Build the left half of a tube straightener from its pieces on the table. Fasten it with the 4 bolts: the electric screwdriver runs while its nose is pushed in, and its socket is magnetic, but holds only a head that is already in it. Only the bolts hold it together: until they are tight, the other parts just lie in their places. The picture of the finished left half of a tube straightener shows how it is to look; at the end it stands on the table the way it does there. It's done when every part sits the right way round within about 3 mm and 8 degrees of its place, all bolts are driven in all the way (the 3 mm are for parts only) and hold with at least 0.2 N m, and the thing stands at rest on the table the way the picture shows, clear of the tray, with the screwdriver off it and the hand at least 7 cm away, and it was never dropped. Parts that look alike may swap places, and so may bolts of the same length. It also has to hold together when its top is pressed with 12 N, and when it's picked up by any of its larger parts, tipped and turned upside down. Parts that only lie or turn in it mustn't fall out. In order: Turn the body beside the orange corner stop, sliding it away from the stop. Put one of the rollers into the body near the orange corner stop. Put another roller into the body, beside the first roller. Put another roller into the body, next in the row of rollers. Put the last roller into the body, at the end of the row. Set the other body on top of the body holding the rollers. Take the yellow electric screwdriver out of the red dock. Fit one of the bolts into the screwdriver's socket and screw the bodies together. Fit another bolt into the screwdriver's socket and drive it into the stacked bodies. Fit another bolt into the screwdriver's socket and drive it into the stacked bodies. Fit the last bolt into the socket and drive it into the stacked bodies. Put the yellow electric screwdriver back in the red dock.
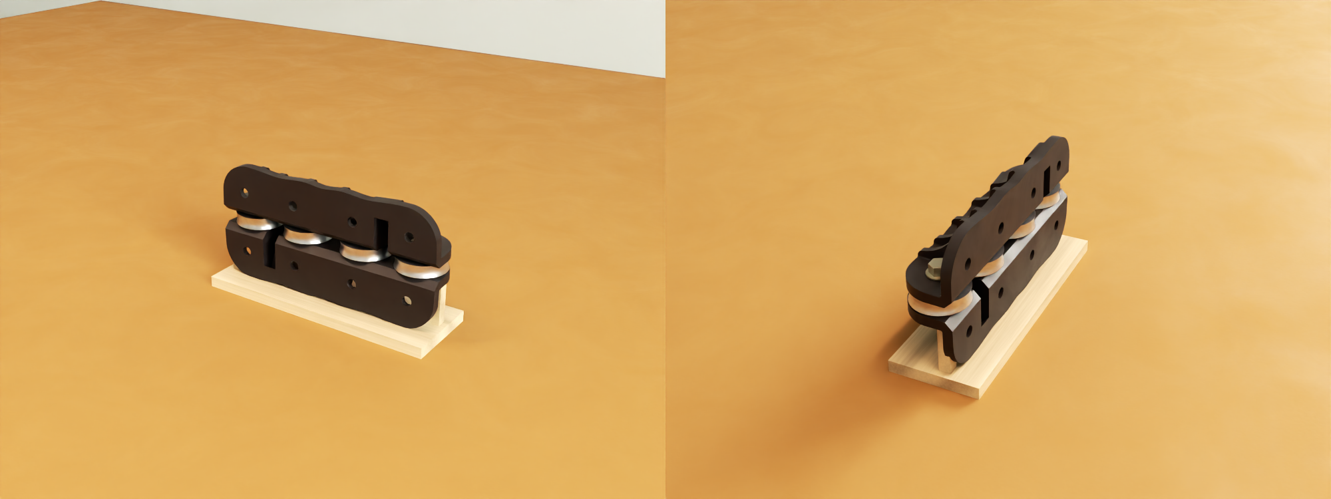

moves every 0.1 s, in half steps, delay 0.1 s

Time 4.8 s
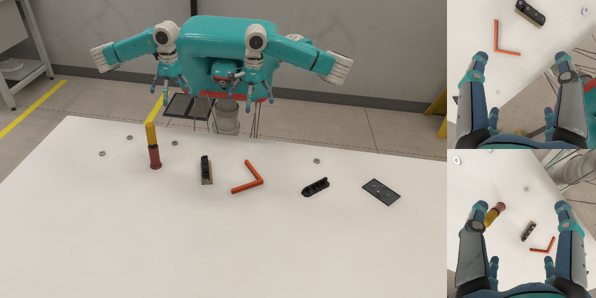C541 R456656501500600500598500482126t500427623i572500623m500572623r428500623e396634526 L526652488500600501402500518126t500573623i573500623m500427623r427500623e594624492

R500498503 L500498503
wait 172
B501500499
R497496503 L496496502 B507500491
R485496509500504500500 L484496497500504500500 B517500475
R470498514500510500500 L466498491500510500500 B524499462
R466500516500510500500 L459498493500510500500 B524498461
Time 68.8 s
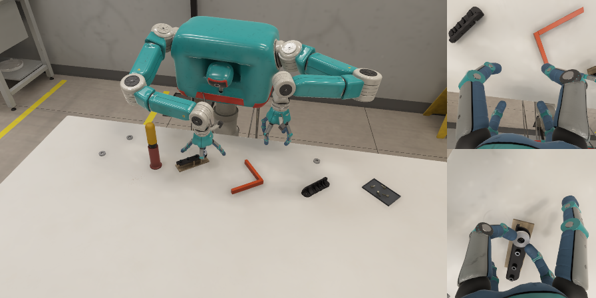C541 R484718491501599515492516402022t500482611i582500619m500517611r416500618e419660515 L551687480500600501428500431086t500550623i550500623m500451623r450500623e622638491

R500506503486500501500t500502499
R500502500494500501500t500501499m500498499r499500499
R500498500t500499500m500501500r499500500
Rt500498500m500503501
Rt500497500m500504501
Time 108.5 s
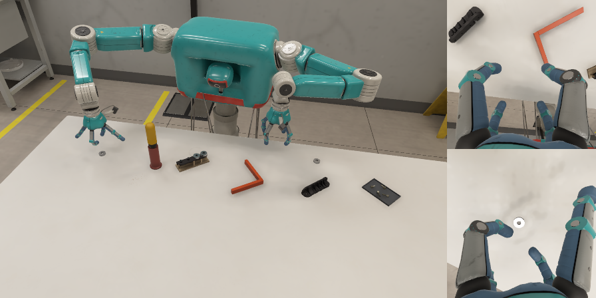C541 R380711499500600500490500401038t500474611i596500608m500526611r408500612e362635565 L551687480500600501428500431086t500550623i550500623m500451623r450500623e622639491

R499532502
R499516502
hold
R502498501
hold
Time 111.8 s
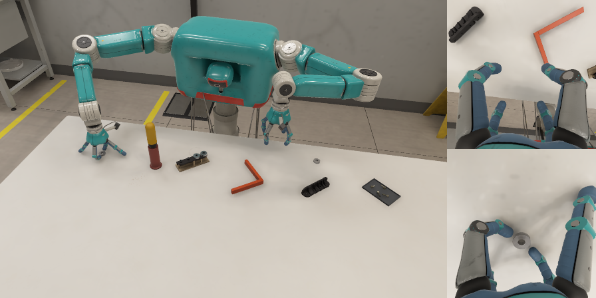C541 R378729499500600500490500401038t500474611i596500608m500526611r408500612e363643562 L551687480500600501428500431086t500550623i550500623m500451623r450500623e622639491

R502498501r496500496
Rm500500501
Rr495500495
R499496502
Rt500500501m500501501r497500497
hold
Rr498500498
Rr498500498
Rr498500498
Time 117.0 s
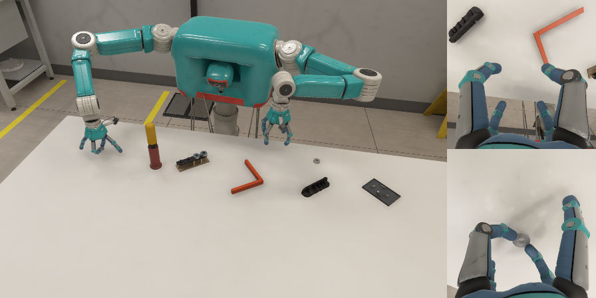C541 R378722499500600500490500401022t500482611i582500619m500517611r418500619e363640564 L551687480500600501428500431086t500550623i550500623m500451623r450500623e622639491

hold
hold
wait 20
Rm500495497
hold
hold
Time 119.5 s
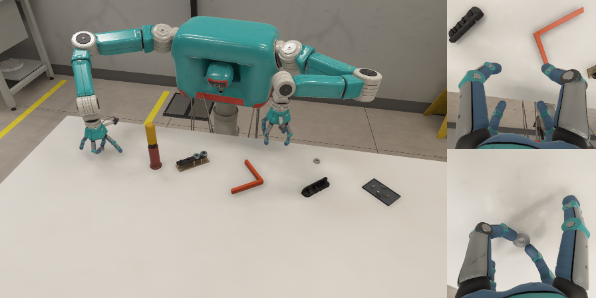C541 R378722499500600500490500401022t500482611i582500619m500517611r418500619e363640564 L551687480500600501428500431086t500550623i550500623m500451623r450500623e622639491

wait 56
Rm500496498
hold
hold
hold
hold
hold
hold
hold
hold
hold
hold
hold
hold
hold
hold
hold
hold
hold
hold
hold
hold
hold
hold
hold
R502492501
R502474501
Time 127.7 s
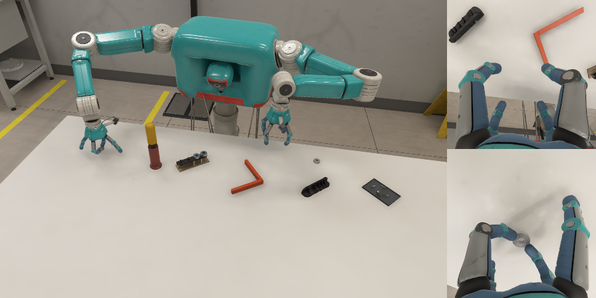C541 R378722499500600500490500401022t500482611i582500619m500517611r418500619e363640564 L551687480500600501428500431086t500550623i550500623m500451623r450500623e622639491

R506450499500498500500
R520430498502494501500
R532416495503490503500
R539408493504486501500
R543406494504484501500
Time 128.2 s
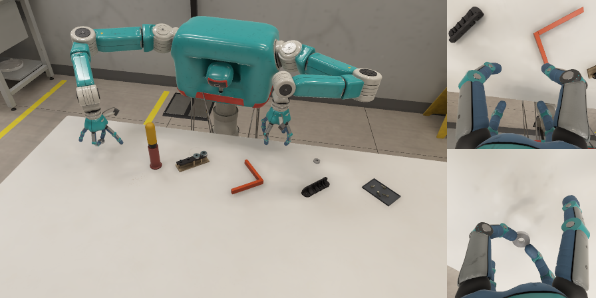C541 R381709498499600501494501400022t500482611i582500619m500517611r418500619e363634564 L551687480500600501428500431086t500550623i550500623m500451623r450500623e622639491

R543406494504484501500e511460483
R545406493506484502500
R546406491505484504500
R549408494503482503500
R558416493506478502500
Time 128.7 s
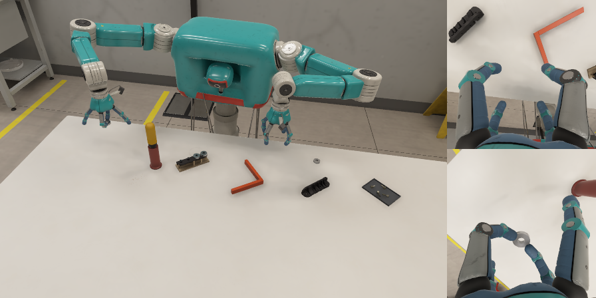C541 R393684496496600505509505401022t500482611i582500619m500517611r418500619e366625560 L551687480500600501428500431086t500550623i550500623m500451623r450500623e622639491

R569428489507474504500
R584450483507470504500
R594472484509468505500e547484430
R599486483509466505500
R602492483509464505500
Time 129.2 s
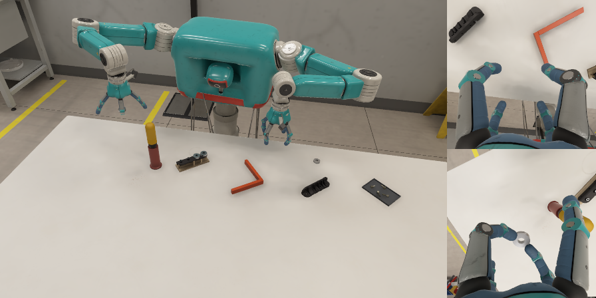C541 R413669493492599509533512406022t500482611i582500619m500517611r418500619e374619546 L551687480500600501428500431086t500550623i550500623m500451623r450500623e622639491

R602498483509462505500
R600502481509464505500
R599512483507464504500
R592524485507466504500e578494445
R583544487507470504500e575496456
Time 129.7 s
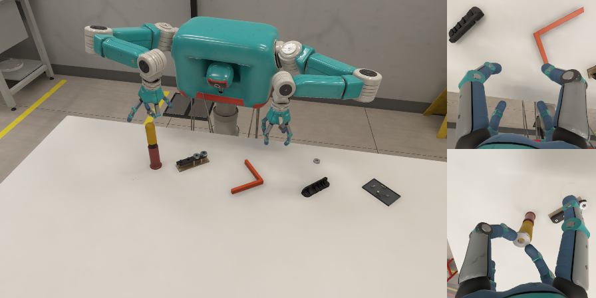C541 R440670487483598514562521424022t500482611i582500619m500517611r418500619e393619526 L551687480500600501428500431086t500550623i550500623m500451623r450500623e622639491

R573562490506474502500
R562578491506478502500
R552580491503480503500
R550582492503480503500
R552580493504482501500e557546477
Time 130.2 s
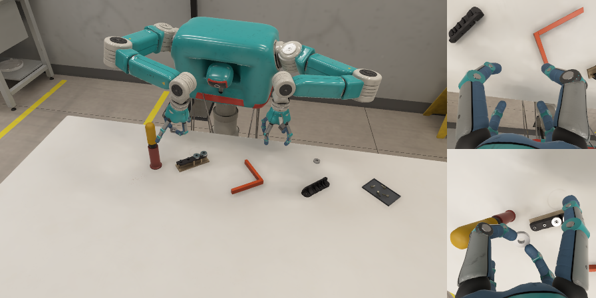C541 R458688484476596515577528442022t500482611i582500619m500517611r418500619e411626515 L551687480500600501428500431086t500550623i550500623m500451623r450500623e622639491

R546578494503484503500
R537572496502486501500
R524564499
R511548499500496500500
R504536501
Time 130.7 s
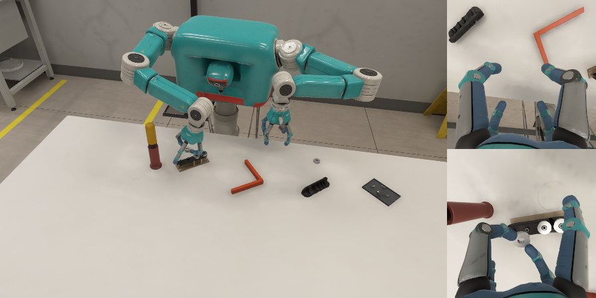C541 R469709482473595515583531454022t500482611i582500619m500517611r418500619e424639511 L551687480500600501428500431086t500550623i550500623m500451623r450500623e622638491

R503522503m500495497
R500508500
R500500500
hold
R500496503
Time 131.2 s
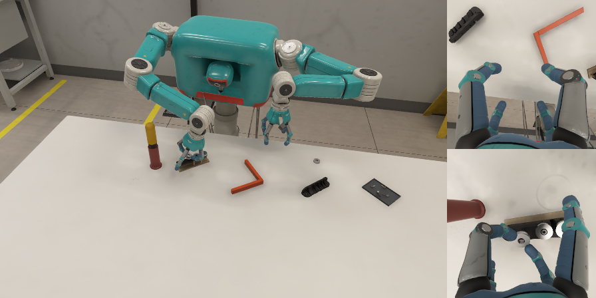C541 R470715482473595514584531455022t500482611i582500619m500517611r418500619e425642511 L551687480500600501428500431086t500550623i550500623m500451623r450500623e622638491

hold
hold
hold
hold
hold
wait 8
